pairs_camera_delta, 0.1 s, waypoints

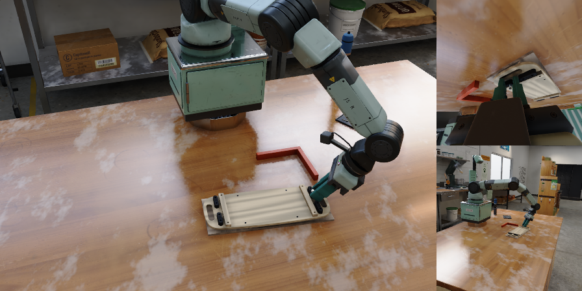R 248 116 1102, -48 56 67, -36 57 -74, 17. Camera 1541, 0 -81 -59

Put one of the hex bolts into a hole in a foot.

position x=-1 y=+0 z=+0 rotation rx=-0.3 ry=+0.6 rz=-0.7
